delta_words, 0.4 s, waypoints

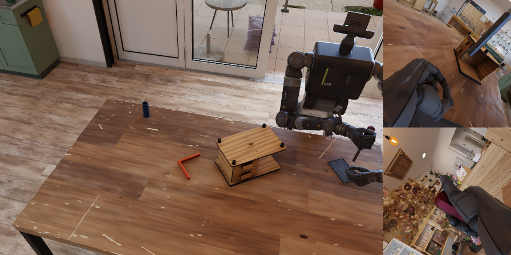R 804 943 942, 91 -28 -32, -36 -9 -93, 0, tips 67 96 77, 21 34 81, 5 28 67, -11 27 62, -27 37 72. L 757 1212 983, -62 26 74, 77 1 64, 0, tips 18 -43 107, 19 -52 108, 7 -45 63, -10 -43 57, -22 -42 51. Base. Camera 2065, -1 69 73, 100 1 0

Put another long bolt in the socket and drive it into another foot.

R left 5 up 2 away 3 tipaway 0t498499503i500499494m500502494r500501495l500501498 L left 3 up 1 away 3 tipaway 0t501487491i503512492m500500500r500500500l501500500 B471434500
